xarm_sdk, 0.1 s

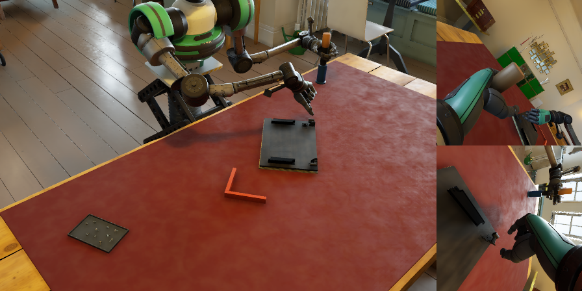R 522 186 841, 52 30 -80, -68 71 -17, 25, tips 15 19 124, 15 74 126, 7 43 74, -10 40 66, -21 39 59. L 342 481 933, 53 -85 7, -85 -53 -3, 51, tips 15 -14 124, 24 -78 125, 6 -82 125, -10 -37 71, -22 -36 68. Base. Camera 1408 -1055 1720, -61 54 -58, 66 75 0
right.set_servo_cartesian([521.6, 186.3, 841.0, -167.8, 35.0, -128.9])
right.set_gripper_position(218)
right.move_thumb(14.7, 19.3, 124.5)
right.move_index(14.8, 74.4, 125.5)
right.move_middle(6.7, 43.4, 74.1)
right.move_ring(-9.8, 40.4, 65.9)
right.move_little(-21.1, 39.5, 59.2)
left.set_servo_cartesian([342.2, 480.5, 932.7, -21.0, -85.9, 142.9])
left.set_gripper_position(455)
left.move_thumb(14.8, -13.6, 124.5)
left.move_index(23.6, -78.0, 125.5)
left.move_middle(5.9, -82.0, 125.4)
left.move_ring(-9.5, -37.2, 71.2)
left.move_little(-21.6, -35.8, 68.0)
base.move(0.0, 0.0, 0.0)

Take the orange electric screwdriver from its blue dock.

right.set_servo_cartesian([521.1, 186.9, 841.2, -167.8, 35.0, -128.9])
right.move_thumb(14.8, 19.1, 124.5)
right.move_index(14.8, 73.8, 125.5)
right.move_middle(6.7, 43.4, 74.2)
right.move_ring(-9.8, 40.5, 65.3)
right.move_little(-21.1, 39.5, 59.3)
left.set_servo_cartesian([339.6, 483.7, 931.3, -20.0, -86.8, 142.1])
left.set_gripper_position(385)
left.move_thumb(14.8, -17.6, 124.5)
left.move_index(23.6, -73.0, 125.5)
left.move_middle(5.9, -77.0, 125.4)
left.move_ring(-9.7, -40.3, 66.2)
left.move_little(-20.8, -39.3, 58.6)
base.move(0.1, -0.1, 0.0)
